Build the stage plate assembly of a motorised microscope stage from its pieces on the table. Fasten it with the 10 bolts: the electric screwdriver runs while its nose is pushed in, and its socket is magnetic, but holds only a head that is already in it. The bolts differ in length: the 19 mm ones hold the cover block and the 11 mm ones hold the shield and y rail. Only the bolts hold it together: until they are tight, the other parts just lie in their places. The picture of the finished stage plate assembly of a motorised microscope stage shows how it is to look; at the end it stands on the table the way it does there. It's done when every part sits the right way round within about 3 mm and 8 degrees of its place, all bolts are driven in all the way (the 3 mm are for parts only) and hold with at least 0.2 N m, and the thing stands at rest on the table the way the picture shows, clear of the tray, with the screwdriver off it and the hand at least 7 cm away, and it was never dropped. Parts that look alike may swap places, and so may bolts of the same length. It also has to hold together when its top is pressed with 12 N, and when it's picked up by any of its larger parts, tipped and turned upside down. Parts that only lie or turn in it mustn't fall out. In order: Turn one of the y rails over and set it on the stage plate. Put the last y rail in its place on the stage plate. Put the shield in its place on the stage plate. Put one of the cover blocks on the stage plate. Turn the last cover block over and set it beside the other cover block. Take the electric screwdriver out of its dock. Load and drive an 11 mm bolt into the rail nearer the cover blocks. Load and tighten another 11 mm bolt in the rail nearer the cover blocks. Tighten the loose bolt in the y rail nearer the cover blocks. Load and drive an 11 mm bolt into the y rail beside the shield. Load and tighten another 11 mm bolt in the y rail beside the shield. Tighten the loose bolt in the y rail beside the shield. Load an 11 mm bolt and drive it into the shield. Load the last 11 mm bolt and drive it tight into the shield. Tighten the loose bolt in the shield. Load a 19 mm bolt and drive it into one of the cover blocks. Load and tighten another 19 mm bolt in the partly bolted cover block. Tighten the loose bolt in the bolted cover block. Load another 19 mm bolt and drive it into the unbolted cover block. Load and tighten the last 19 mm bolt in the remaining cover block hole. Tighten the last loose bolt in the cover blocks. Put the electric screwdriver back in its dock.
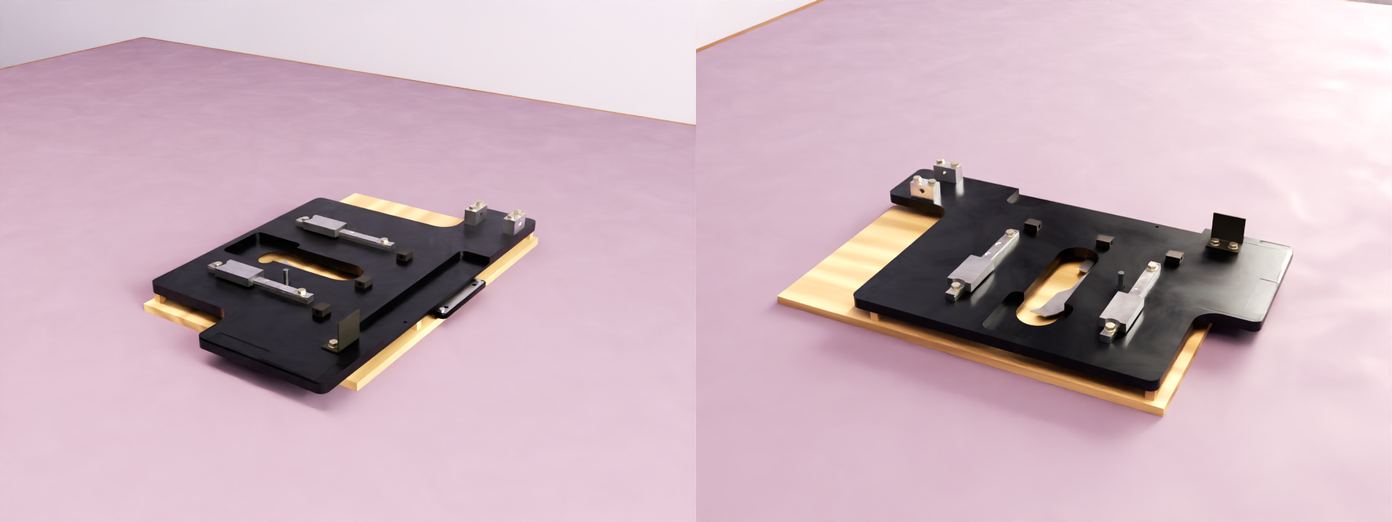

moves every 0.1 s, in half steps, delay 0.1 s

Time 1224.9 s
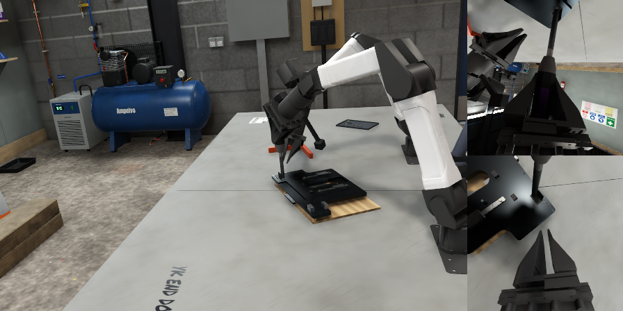C519 R527624584465580452407477529011 L523598568450559563427509433030

hold
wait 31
L491492511505500503500
L499510498498500499500
L512540484489500491500
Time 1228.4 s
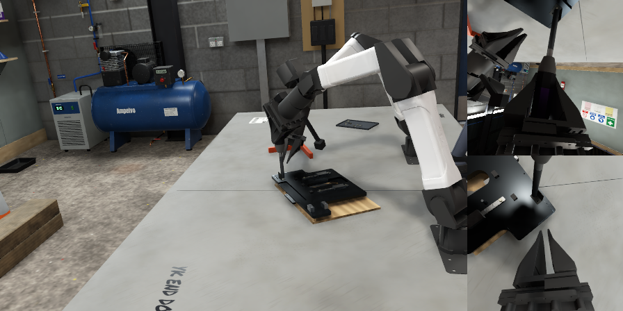C519 R527624584465580452407477529011 L523598568450559563427509433030

L522582468476500484500
L532614455468500476500
L540636446462500470500
L543646443457500469500
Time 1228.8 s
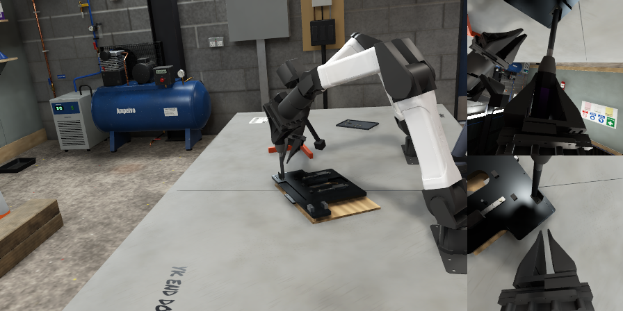C519 R527624584465580452407477529011 L523598568450560563426509433030

L543642443
L543642443
hold
hold
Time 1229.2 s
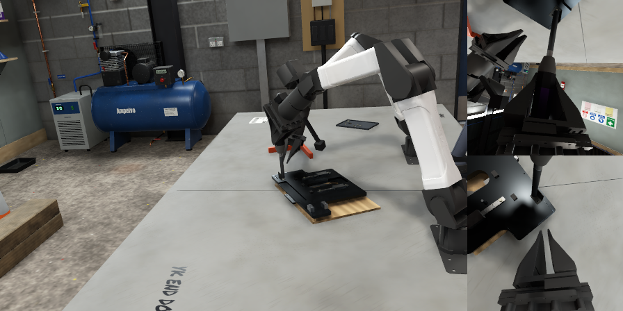C519 R527624584465580452407477529011 L523599568450560563426509433030

L541640442
L531608451467500474500
L516554470483500486500
L505506488497500497500
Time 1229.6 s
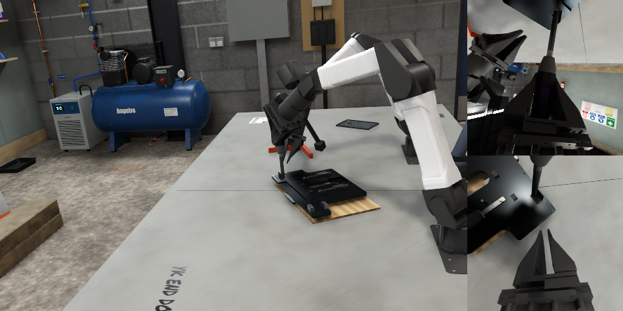C519 R527624584465580452407477529011 L523599568450560563426509433030

L493466506508500506500
L490448516514500511500
L490450516514500511500
hold
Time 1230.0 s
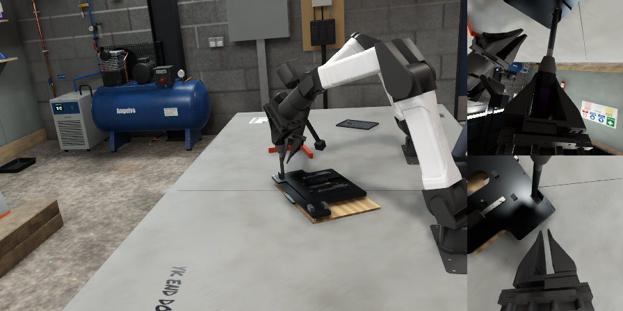C519 R527624584465580452407477529011 L523598568450559563427509433030

hold
hold
hold
hold
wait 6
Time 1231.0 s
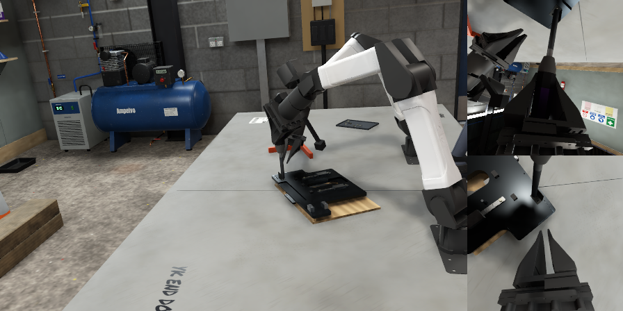C519 R527624584465580452407477529011 L523598568450559563426509433030

hold
hold
hold
hold
